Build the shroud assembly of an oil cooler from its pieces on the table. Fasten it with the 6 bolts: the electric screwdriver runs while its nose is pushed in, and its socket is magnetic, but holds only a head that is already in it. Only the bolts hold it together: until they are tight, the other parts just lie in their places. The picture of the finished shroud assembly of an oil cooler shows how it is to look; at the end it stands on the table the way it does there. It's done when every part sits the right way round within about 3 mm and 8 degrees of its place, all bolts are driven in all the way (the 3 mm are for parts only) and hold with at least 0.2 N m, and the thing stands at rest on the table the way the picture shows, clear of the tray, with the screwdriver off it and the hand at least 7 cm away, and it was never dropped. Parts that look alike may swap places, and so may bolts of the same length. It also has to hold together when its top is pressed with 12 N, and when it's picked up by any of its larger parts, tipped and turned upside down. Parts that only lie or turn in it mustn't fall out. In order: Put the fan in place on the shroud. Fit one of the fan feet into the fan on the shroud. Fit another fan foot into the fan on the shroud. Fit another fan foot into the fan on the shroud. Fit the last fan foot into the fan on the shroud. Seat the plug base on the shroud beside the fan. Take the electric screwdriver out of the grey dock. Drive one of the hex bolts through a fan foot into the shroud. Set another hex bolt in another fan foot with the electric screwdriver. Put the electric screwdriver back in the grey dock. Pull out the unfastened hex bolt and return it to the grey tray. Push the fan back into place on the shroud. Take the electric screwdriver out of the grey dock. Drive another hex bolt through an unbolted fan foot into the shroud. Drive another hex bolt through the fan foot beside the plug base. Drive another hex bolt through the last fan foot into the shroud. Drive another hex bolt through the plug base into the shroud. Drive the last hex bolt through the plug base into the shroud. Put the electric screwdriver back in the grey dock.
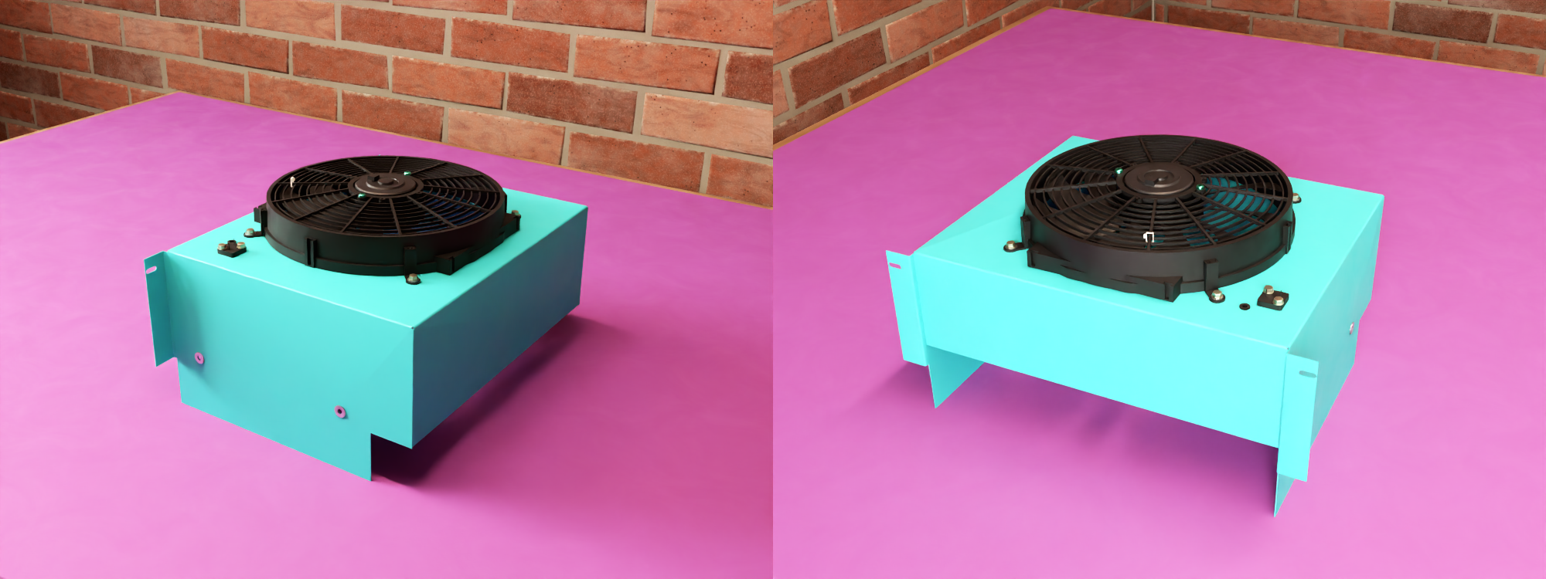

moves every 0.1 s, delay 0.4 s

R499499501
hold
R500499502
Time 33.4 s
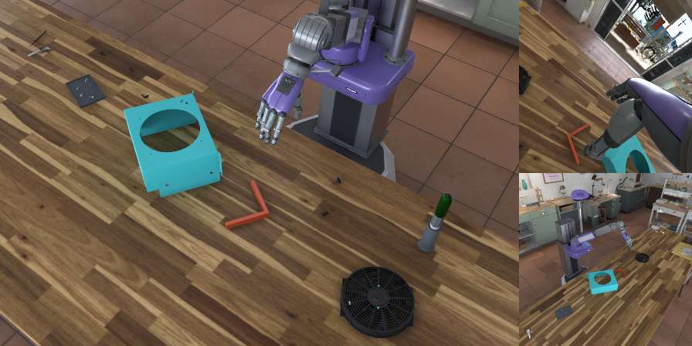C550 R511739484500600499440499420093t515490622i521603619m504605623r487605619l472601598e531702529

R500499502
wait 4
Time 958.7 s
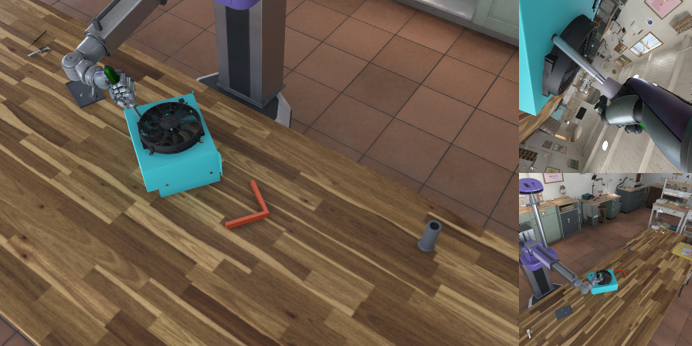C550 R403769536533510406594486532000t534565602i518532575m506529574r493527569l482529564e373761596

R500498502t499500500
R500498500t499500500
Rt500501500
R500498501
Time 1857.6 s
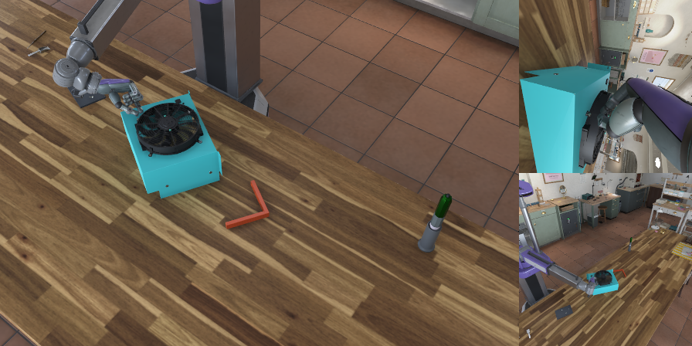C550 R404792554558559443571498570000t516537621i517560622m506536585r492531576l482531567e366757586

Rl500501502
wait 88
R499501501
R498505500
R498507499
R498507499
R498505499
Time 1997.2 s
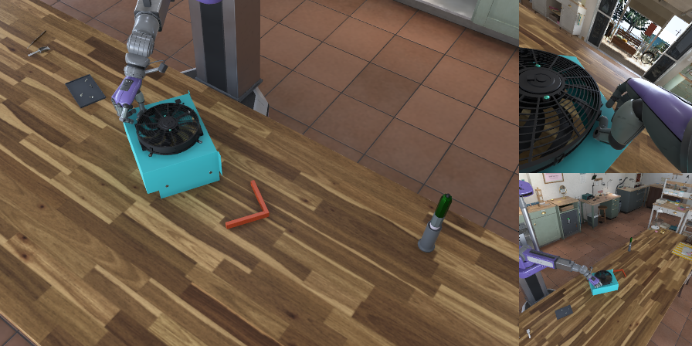C550 R402800551511597476447486417006t518530604i518566605m507536587r492531578l482532571e411752612

hold
hold
hold
hold
hold
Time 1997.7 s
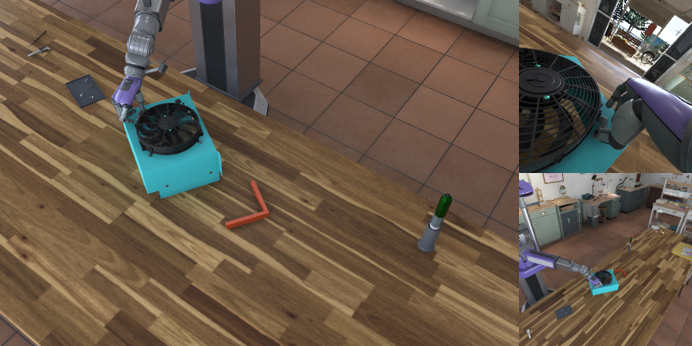C550 R402800551511597476447486417006t518530604i518566605m507536587r492531578l482532571e411752612

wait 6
R501499502
R501500503
R500501502
R499501501
R499500500
R499499499
R499499499
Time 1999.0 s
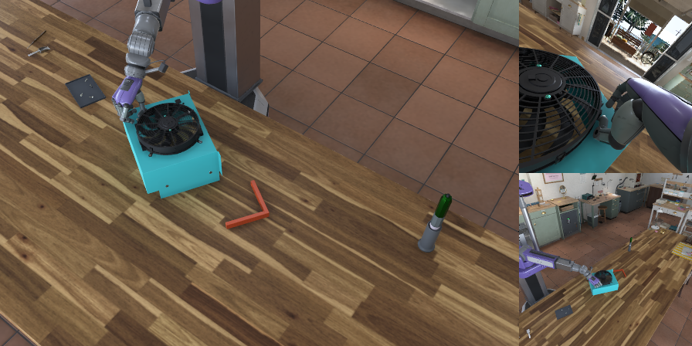C550 R402800551511597476447485417006t518530604i518566605m507536587r492531578l482532571e412753612

hold
R499499500
hold
Rt499500500
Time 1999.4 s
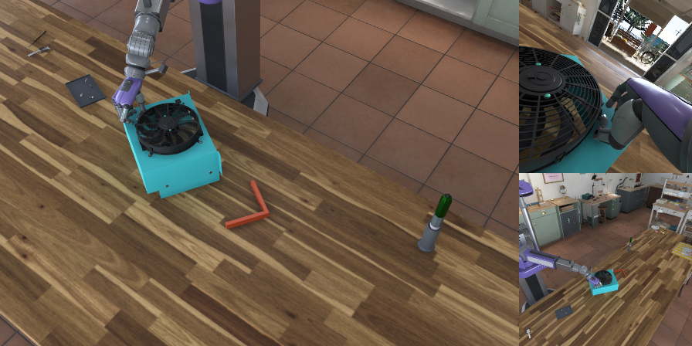C550 R402800550511597476447486417006t518530604i518566605m507536587r492531578l482532571e411753612

hold
Rt499501500
hold
hold
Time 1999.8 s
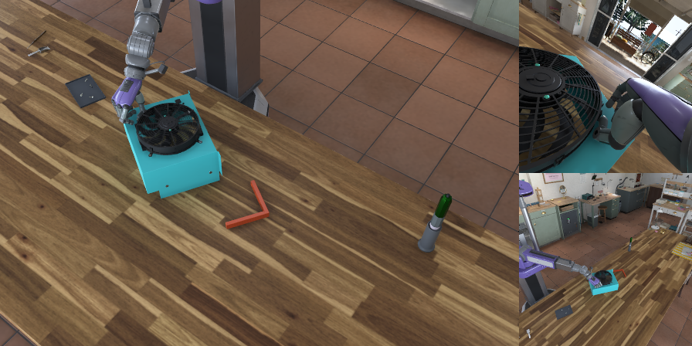C550 R402800550511597476447485417007t518530604i518566605m507536587r492531578l482532571e411753612

hold
hold
hold
R499500500
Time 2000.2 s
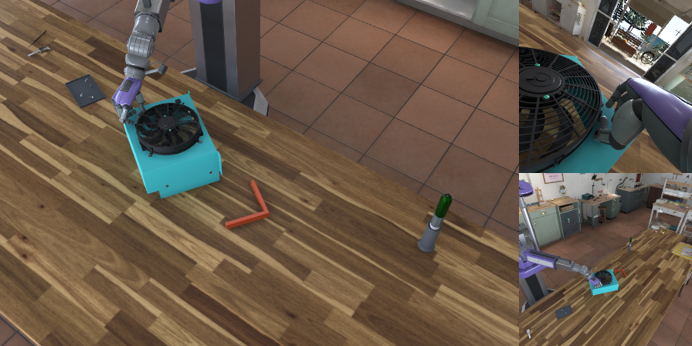C550 R401800550511597476447485417007t517530604i518566605m507536587r492531578l482532571e411753612

Rt501501500
hold
Rt501502499
hold
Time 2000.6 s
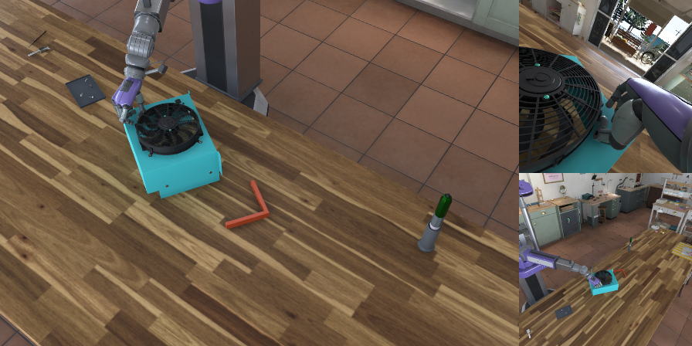C550 R401800550511597476447485417007t517529604i518566605m507536587r492531578l482532571e411753612

hold
Rt500502500
hold
R499499500
